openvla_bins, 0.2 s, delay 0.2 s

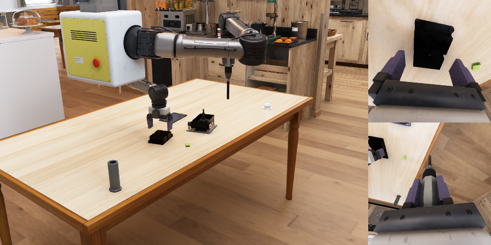R 198 -276 1728, 3 94 34, 100 -1 -6, 30. L -118 19 1897, 3 94 34, 92 11 -36, 94. Base. Camera 733, -3 -94 -34

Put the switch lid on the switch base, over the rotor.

128 128 128 128 128 128 0 128 128 128 128 128 128 255 128 128 128
